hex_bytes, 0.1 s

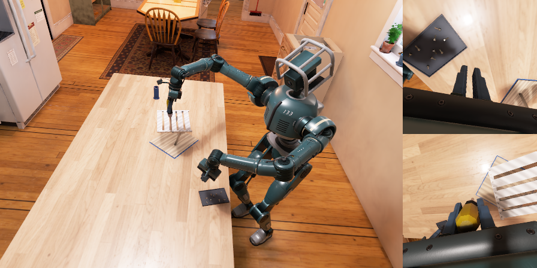R -102 850 1202, -20 96 -20, -3 19 98, 28. L 110 1068 912, -17 97 20, -79 -25 56, 12. Base. Camera 1180, 6 64 76, 100 -9 0

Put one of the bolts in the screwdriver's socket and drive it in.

8B488584779C8457EADE285176488B89F8109C0E4D800800800
